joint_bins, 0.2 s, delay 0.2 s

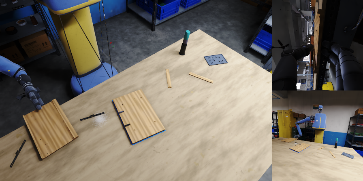R joints 10 72 -90 104 77 -7 -121, 528 -555 9, 100 1 -9, -9 0 -100, 26, tips 0 -24 177, 15 24 178, -15 24 178. Torso joints 773. Base. Camera 1322 -445 954, -47 37 -80, 61 79 1

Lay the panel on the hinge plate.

128 128 128 128 128 128 128 19 128 130 128 128 126 128 128 126 128 128 128 128 128
